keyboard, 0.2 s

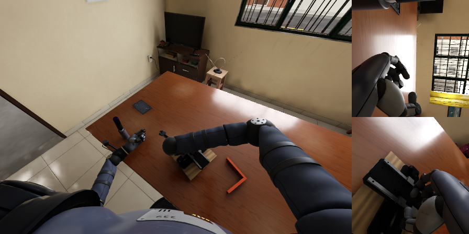R 72 631 269, 10 99 -11, 77 -1 64, 11, tips 18 28 106, 18 65 107, 6 44 74, -10 40 66, -21 39 59. L -181 592 376, 87 -43 24, 3 -45 -89, 15, tips 17 -25 106, 17 -68 108, 6 -43 74, -10 -40 66, -21 -39 59. Base. Head 9 50. Camera 697, 0 77 64, 100 0 0

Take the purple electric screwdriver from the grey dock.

R> a1 r14
